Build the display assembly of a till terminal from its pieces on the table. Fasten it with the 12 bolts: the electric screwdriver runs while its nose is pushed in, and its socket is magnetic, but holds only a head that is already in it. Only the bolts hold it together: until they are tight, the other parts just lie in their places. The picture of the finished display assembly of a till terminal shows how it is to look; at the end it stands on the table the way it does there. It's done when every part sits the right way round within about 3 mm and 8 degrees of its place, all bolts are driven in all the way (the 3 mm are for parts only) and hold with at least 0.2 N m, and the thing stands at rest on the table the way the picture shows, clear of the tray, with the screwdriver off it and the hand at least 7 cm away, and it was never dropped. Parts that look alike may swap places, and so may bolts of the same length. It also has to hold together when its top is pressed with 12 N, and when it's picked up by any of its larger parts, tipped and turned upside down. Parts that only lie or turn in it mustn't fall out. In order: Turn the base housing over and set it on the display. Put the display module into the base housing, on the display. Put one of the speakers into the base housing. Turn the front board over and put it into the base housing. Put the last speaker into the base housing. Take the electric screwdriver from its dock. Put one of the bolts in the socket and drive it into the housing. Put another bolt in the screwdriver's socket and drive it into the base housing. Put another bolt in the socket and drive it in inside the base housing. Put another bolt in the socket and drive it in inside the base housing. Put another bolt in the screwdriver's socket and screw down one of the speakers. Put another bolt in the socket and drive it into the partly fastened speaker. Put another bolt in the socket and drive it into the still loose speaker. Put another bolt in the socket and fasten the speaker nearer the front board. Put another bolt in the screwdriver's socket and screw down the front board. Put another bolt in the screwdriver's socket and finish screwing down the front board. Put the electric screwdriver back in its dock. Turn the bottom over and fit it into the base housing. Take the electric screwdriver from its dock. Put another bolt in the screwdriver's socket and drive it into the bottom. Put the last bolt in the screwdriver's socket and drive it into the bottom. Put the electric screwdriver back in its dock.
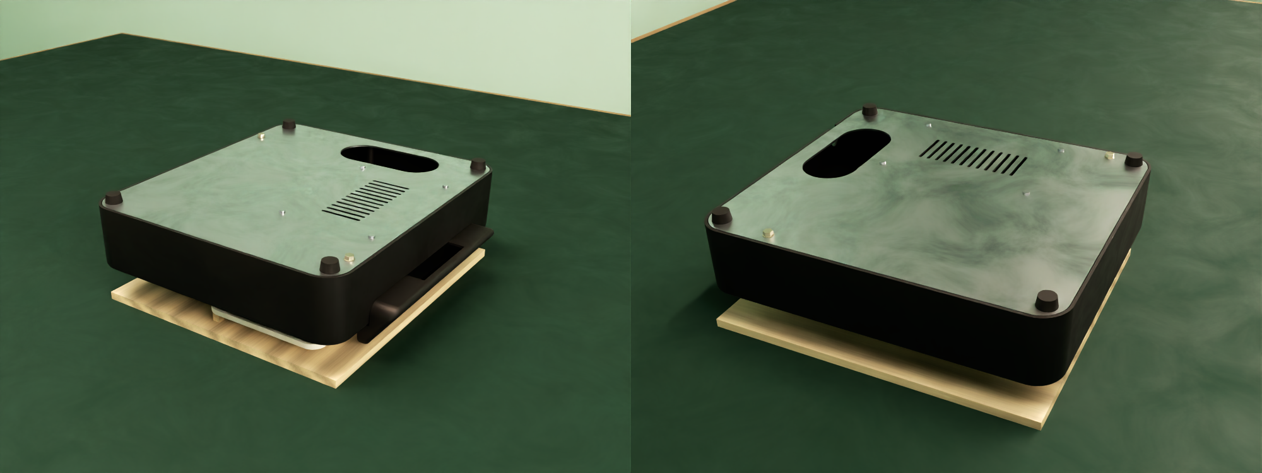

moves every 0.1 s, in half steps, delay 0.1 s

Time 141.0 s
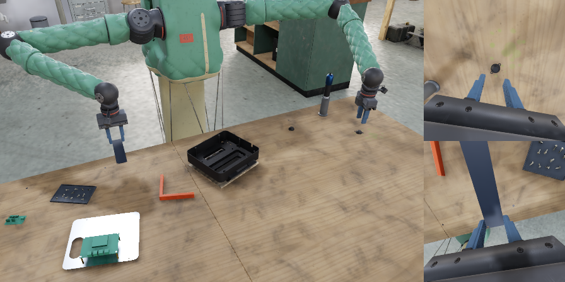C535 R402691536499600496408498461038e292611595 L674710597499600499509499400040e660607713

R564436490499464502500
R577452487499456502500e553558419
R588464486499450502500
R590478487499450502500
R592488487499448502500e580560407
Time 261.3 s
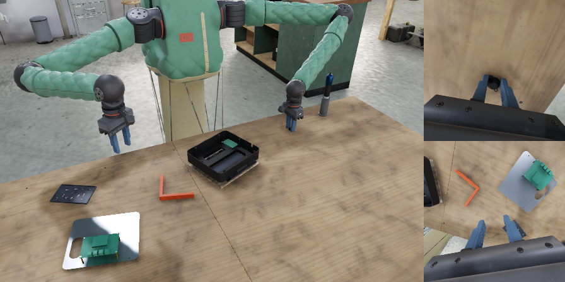C535 R425662480502600497450499413040e324627555 L592727604500600502457499590027e660614695

L499476502
L499474502
L499478502
L499486502
L499492502
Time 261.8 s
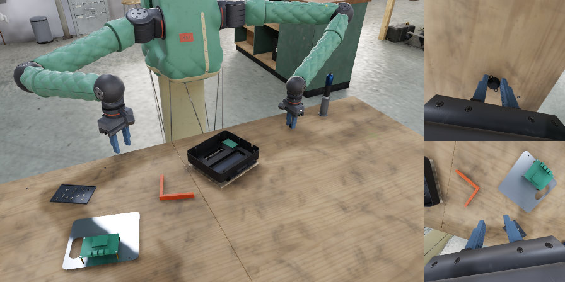C535 R425662480502600497450499413040e324627555 L592722604501600502457499590027e660612697

L501494503
hold
hold
hold
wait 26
L500482500e499490488
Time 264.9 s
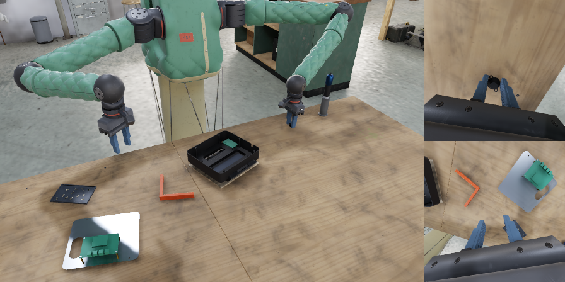C535 R425662480502600497450499413040e324627555 L592721604500600502457498590027e660612698

Re511510490 L497462497
L484446486498502499500e499480478
Re511514490 L471442471500504500500
L459448450500504500500e492472421
Re511512490 L444470439502504501500
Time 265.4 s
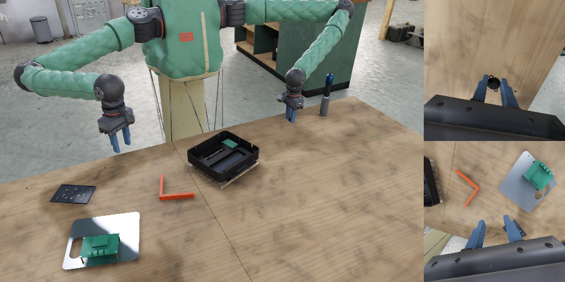C535 R425662480502600497450498413040e324629555 L588710599501600501459499591027e660607691

L439474428500506500500
L438482429500506500500
L436486433500506500500
L437482431497506501500
L437482431497508501500
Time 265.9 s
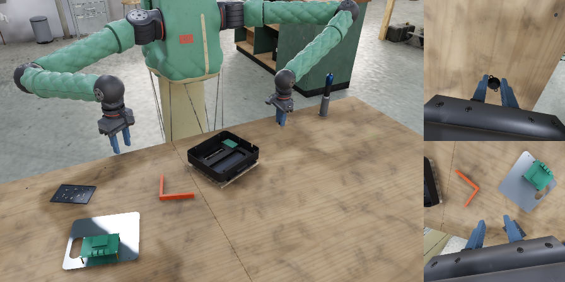C535 R425662480502600497450499413040e324628555 L571704579501600502463498593027e654603662

L439482432500506500500
L439482432500506500500e457494398
Re513504491 L438482429499506502500
L440484430497506501500
L441486433498506499500e448500412
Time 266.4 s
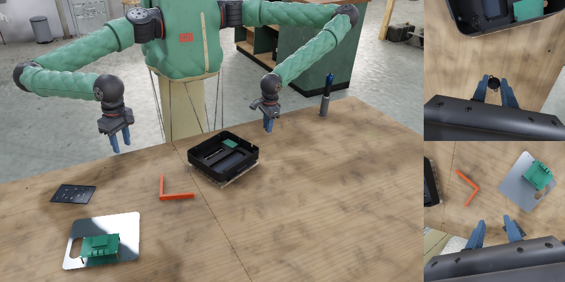C535 R424662480502600497450499413040e324628555 L554700559501600502469498595027e643602637

L439480432498506499500
L437484431499506502500
L444500439499506502500
L456522451e451520435
L473530472498502499500
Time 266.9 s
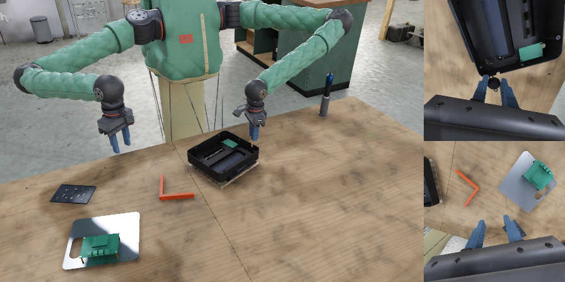C535 R424662480502600497450499413040e324628555 L537699541501600502475498597027e629602617

L489530490
L500522500
L502512501
L501506503
hold
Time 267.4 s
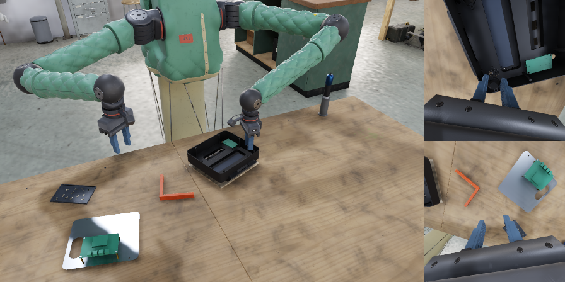C535 R425662480502600497450499413040e324628555 L535705537501600501475499597027e627605615

hold
hold
hold
hold
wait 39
L501502503
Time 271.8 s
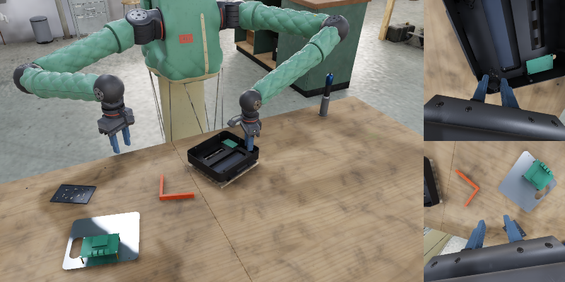C535 R424662480502600497450499413040e324628555 L535706538501600501475499597027e627605614

L501514503503500499500
L501526503504502495500
L501534503505502494500
L504534502505500494500
L503528503505498494500
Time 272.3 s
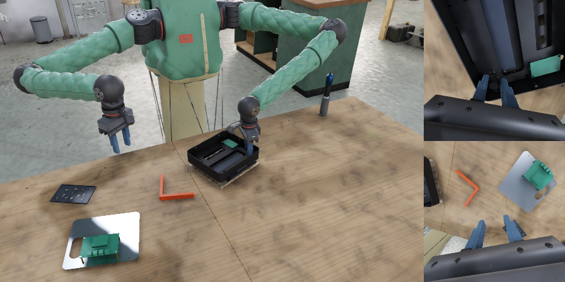C535 R424662480502600497450499413040e324628555 L535714538505600506476496597027e624609611

L500518504504500495500
L501510503
L501506503501500498500
hold
L501498503
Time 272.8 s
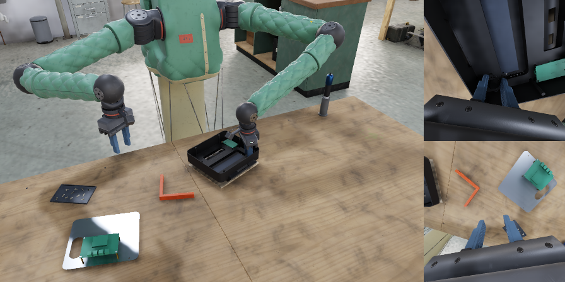C535 R424662480502600497450499413040e324628555 L535717538508599508475494597027e622611609

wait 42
L501498503
L501500503
L501502503
hold
L499500502
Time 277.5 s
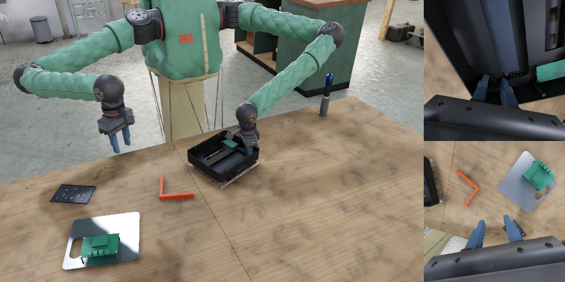C535 R424662480502600497450499413040e324628555 L535718538508599508475494597027e622611609

hold
L497500501499500502500
L497500501497500503500
L499500502496500505500
L501500503494500508500
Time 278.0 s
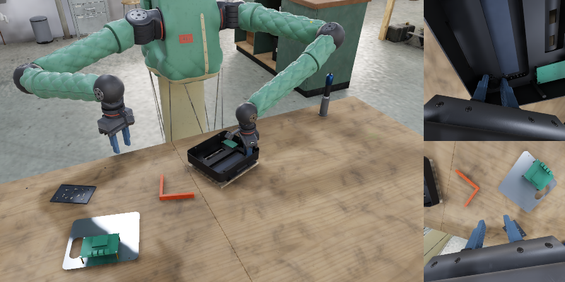C535 R424662480502600497450499413040e324628555 L535718538507600506475496597027e622611609

L503500503492500507500
L503500503493500506500
L501500503496500505500
hold
hold
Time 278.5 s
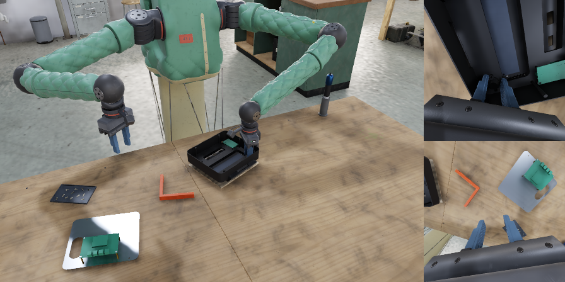C535 R424662480502600497450499413040e324628555 L535718537501600501476499597027e626613613

hold
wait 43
L501502503
L501504503e492504490
Re510504492 L500504504
Le493508492
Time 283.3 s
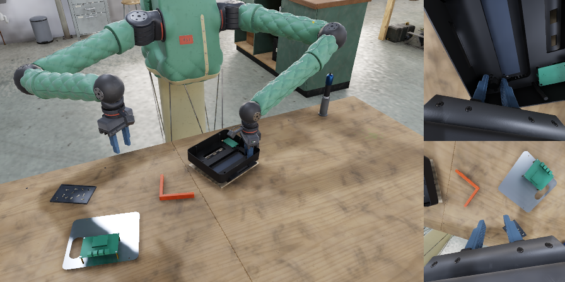C535 R424662480502600497450499413040e325629555 L535719537501600501475499597027e626612613

hold
hold
hold
hold
hold
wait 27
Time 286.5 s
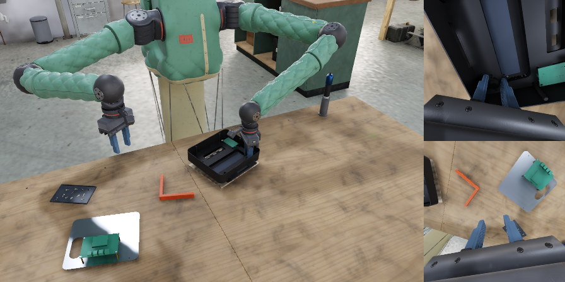C535 R424662480502600497450499413040e324628555 L535719537501600501475499597027e626612613

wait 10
L500500504502500501515
L500500504502500501505
L500500504500500500500
L501500503
hold
hold
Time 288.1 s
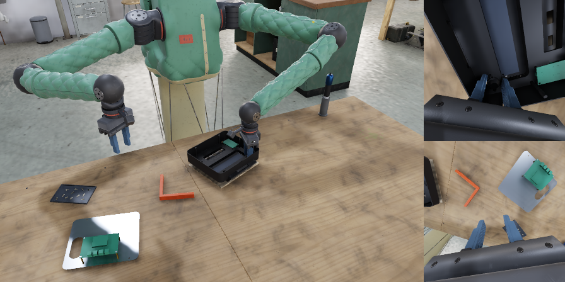C535 R424662480502600497450499413040e324628555 L535719538501600502476499597032e626612613

hold
L501498503
L501496503
L501494503
L501492503
L501492503
L501492503
hold
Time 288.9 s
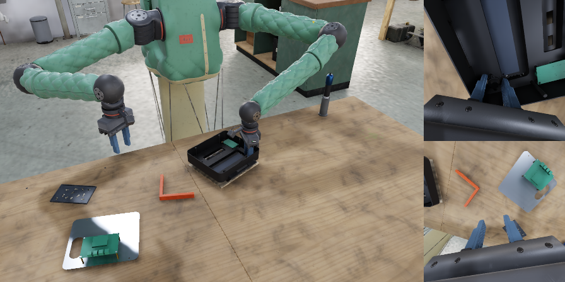C535 R424662480502600497450499413040e324628555 L535718538501600501475499597032e626612613

hold
hold
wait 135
L501492503
L499484502
L499478502
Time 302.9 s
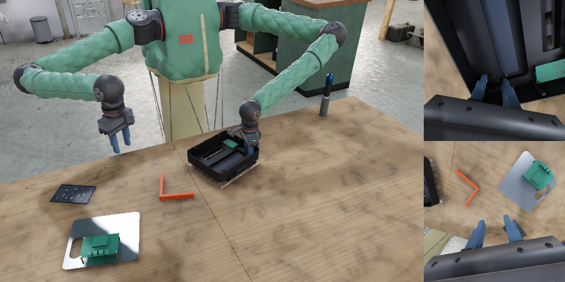C535 R424662480502600497450499413040e324628555 L535717538501600501475499597032e626612613

L501482503
L501488503
L498492504
hold
L498498504
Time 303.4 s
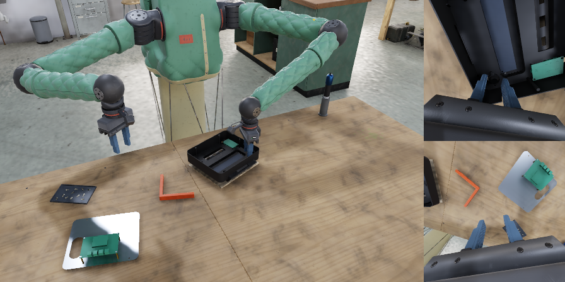C535 R424662480502600497450499413040e324628555 L534714538501600501475499597032e626610613

L498498504500500500468
hold
hold
hold
hold
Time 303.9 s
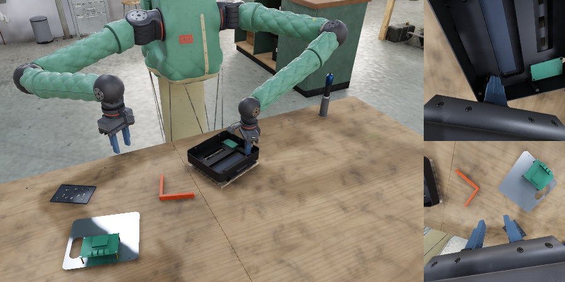C535 R424662480502600497450499413040e324628555 L534714538501600501475499597000e626610613

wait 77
L501500503
L501504503
L502506501
L502504501
L501502503
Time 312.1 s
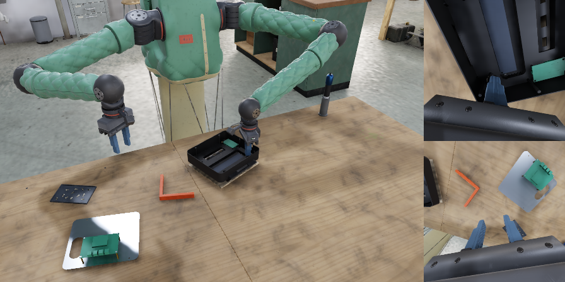C535 R424662480502600497450499413040e324628555 L534715538501600502475499597000e626611613

hold
L503500503
hold
L504500502
hold
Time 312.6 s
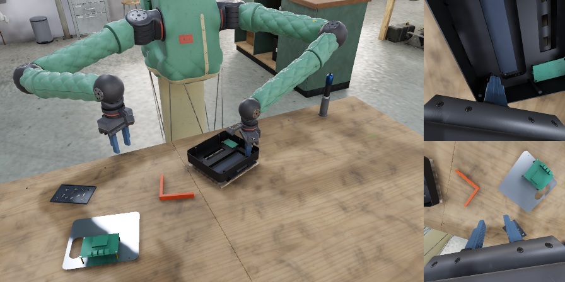C535 R424662480502600497450499413040e324628555 L534715538501600501476499597000e626611613

L504498502
L504498502
L504498500
hold
L502500501
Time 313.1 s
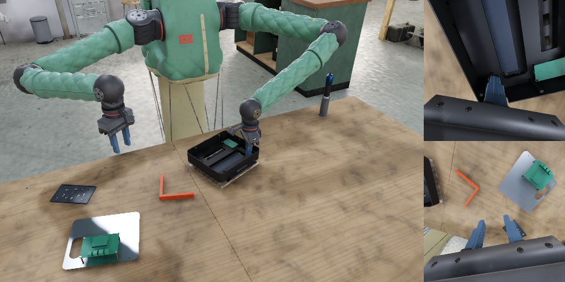C535 R424662480502600497450499413040e324628555 L535715537501600501475499597000e626611613

hold
hold
L501498503
hold
hold
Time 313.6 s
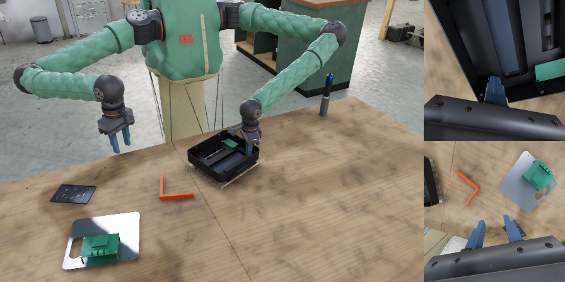C535 R424662480502600497450499413040e324628555 L535715537501600502475499597000e626611613

hold
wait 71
L502498501
hold
L502498501
hold
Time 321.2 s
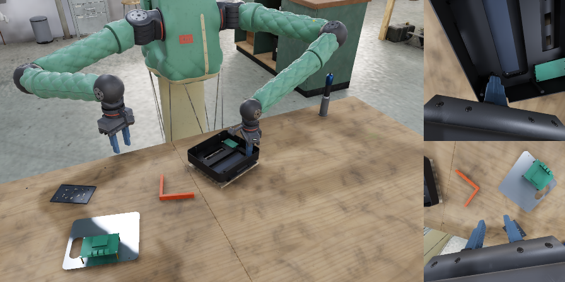C535 R424662480502600497450499413040e324628555 L535715537501600502475499597000e626611613

L502498501
hold
L504500502
hold
L502498501
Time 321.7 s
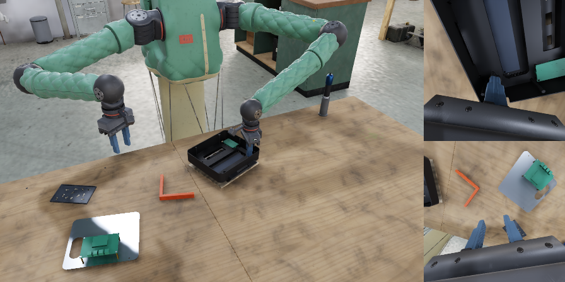C535 R424662480502600497450499413040e324628555 L536715537501600502475499597000e626611613

hold
hold
hold
hold
hold
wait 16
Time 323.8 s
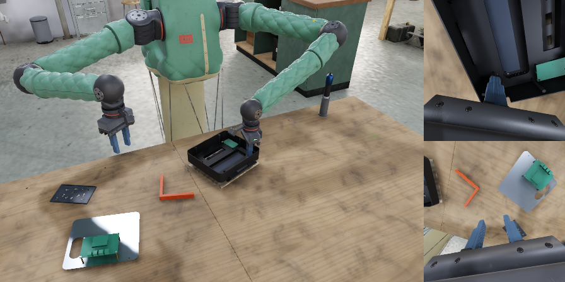C535 R424662480502600497450499413040e324628555 L536715537501600502475499597000e626611613

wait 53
L501498503
L501494503
L498492504
L491492509
L486492516500496500500
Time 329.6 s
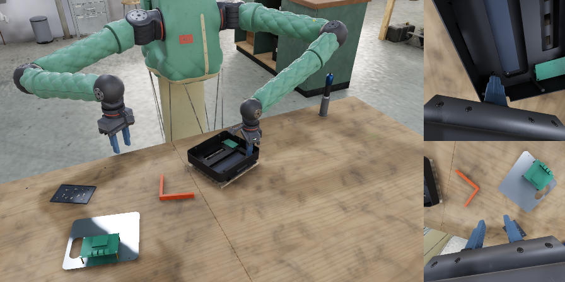C535 R425662480502600497450499413040e324628555 L535715537501600501475499597000e626611613

L487494514500484500500
L490496513500470500500e491506491
Re511506490 L492498512500456500500
L493498510498446499500e494510493
L492502512500440500500
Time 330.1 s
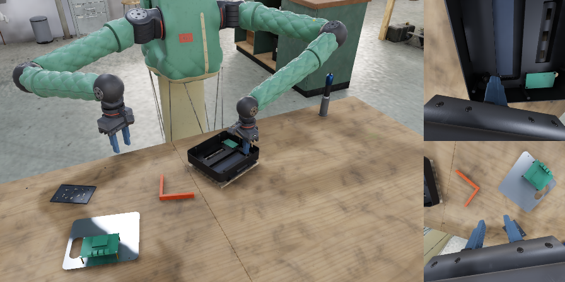C535 R424662480502600497450499413040e324627555 L532715540501600502450499587000e626611613

L492492507499442502500
L494498508500448500500
L497498507500458500500
L497502505500474500500e491508491
Re510504492 L498508504500488500500
